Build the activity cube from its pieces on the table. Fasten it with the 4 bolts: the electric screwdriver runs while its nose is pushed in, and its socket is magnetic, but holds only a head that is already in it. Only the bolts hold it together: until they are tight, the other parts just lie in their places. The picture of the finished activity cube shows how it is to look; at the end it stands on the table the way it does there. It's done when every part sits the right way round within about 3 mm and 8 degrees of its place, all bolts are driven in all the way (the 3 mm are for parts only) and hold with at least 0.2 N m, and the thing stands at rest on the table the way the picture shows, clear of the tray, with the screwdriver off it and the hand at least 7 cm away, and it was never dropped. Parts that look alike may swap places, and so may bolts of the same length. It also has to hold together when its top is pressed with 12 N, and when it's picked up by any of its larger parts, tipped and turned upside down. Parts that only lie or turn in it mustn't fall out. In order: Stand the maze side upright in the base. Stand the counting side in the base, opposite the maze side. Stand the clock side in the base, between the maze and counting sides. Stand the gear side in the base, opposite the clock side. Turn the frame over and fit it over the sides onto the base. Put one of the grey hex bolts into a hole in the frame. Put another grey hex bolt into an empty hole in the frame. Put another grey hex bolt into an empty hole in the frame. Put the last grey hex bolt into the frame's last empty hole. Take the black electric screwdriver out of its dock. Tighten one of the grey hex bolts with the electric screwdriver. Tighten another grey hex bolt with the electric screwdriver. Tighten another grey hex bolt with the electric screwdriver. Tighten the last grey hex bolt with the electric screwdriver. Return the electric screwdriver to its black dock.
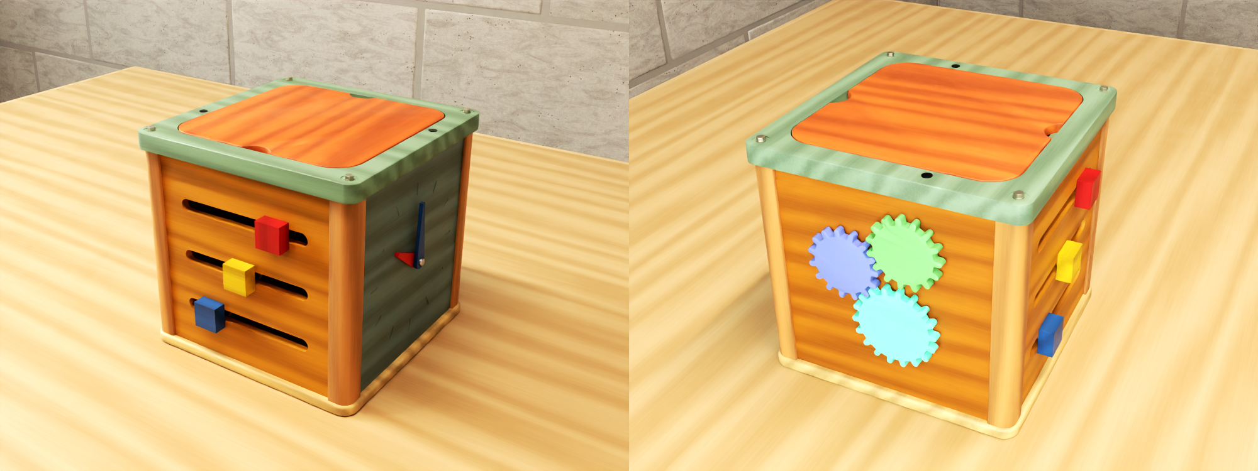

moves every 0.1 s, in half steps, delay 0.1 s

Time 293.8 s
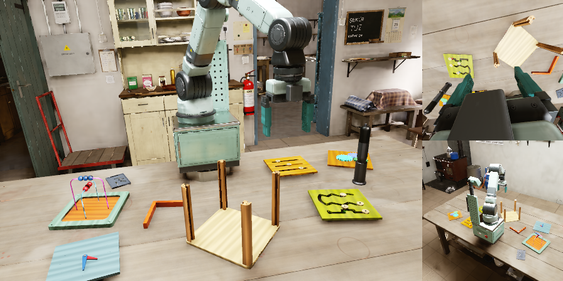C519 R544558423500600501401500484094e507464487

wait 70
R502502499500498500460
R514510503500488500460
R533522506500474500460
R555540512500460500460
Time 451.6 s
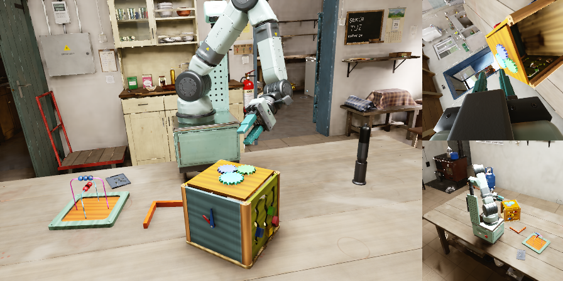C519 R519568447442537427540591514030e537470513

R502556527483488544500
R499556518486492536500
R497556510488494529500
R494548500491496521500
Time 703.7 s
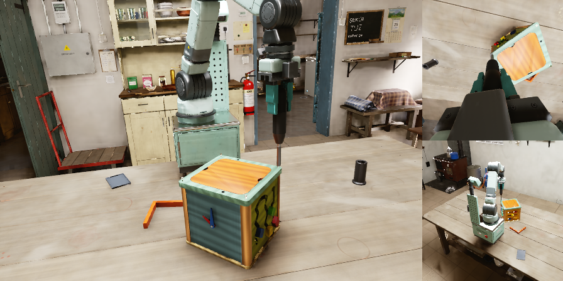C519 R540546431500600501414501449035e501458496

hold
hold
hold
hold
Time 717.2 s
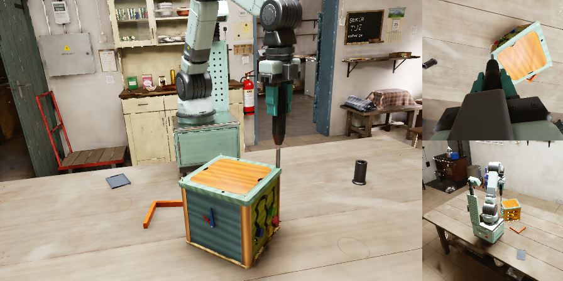C519 R540547431500600501414500449035e500458496

hold
R500500500
R500504500
R500508500
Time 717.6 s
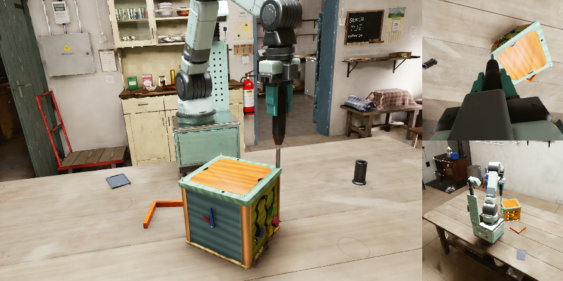C519 R540547431500600501414500449035e500458496

R500510500
hold
hold
R500508500
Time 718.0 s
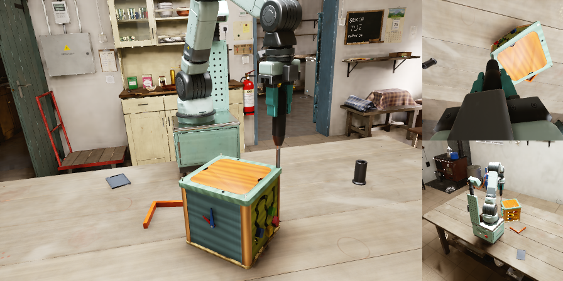C519 R540547431500600501414500449035e500458495

hold
hold
hold
R500508500
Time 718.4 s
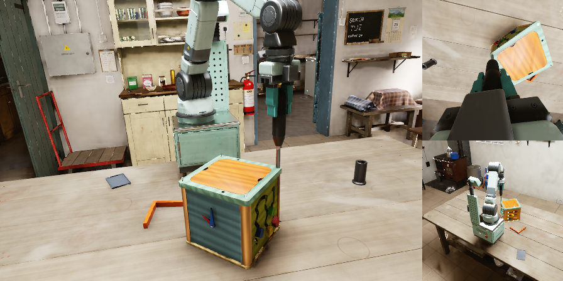C519 R540548431500600501414500449035e500458495

hold
hold
hold
hold
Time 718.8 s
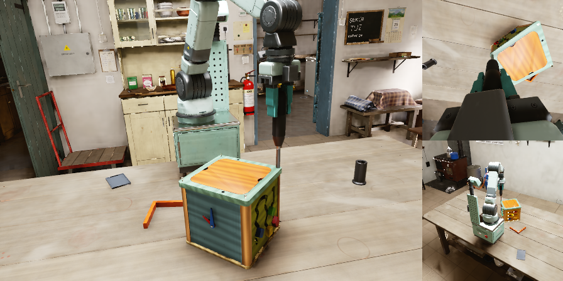C519 R540548431500600501414500449035e501458495

hold
hold
R500496500
R498480501
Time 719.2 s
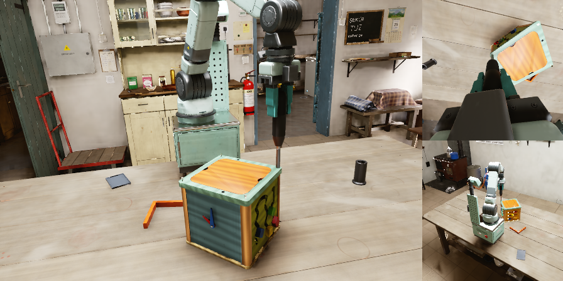C519 R540548431500600501414500449035e501458495

R488472507500502500500
R469468515500506500500
R451472524500510500500
R440480529500510500500
